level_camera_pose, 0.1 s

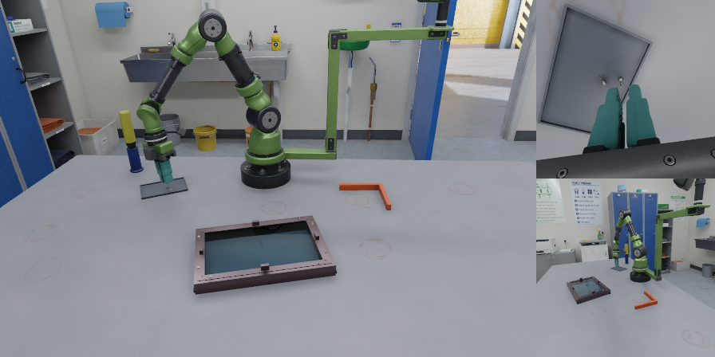R -347 529 1079, 9 99 -7, 79 -12 -59, 10. Camera 581, -2 45 89, 100 4 0
R413632520509599493579488441010

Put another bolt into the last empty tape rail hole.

R415636522509599492579488440010
